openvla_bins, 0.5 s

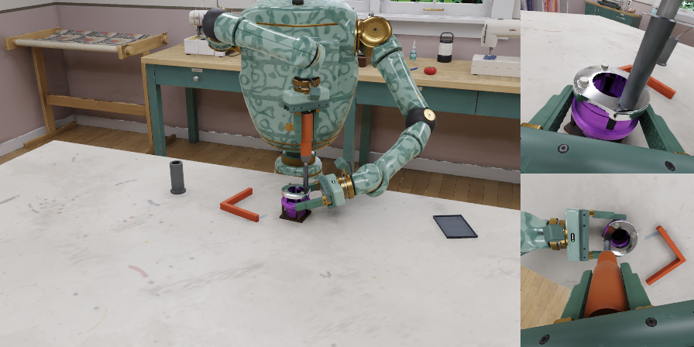R 120 -101 1415, 3 92 40, -92 18 -34, 34. L 100 70 1474, -97 24 1, -9 -40 91, 80. Base. Camera 705, -1 -92 -40

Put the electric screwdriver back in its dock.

128 127 128 128 128 128 3 128 128 128 128 128 128 157 128 128 128
